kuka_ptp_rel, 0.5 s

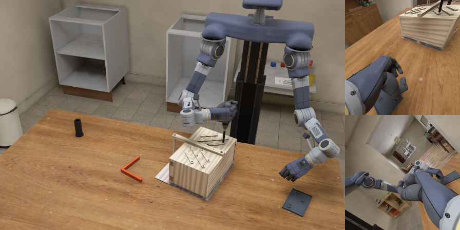R joints 33 31 -46 78 120 -100 8, 355 -36 358, -87 49 5, 50 86 12, 0, tips 35 64 103, 20 38 67, 6 37 67, -9 33 63, -22 31 61. L joints 44 28 -28 67 56 -94 -53, 459 242 87, -30 -30 -91, -71 71 0, 3, tips 18 -34 106, 18 -61 108, 6 -44 74, -10 -40 66, -21 -39 60. Torso joints 652. Base. Camera 1864 80 1230, -81 -23 -53, -28 96 2

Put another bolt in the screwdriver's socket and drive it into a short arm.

R: PTP_REL {A1 0.00, A2 -0.65, A3 -0.19, A4 -0.51, A5 -0.58, A6 -0.23, A7 -0.94}
L: PTP_REL {A1 -0.10, A2 0.12, A3 0.00, A4 -0.19, A5 0.03, A6 0.07, A7 0.02}
L: GRIP(3.5)
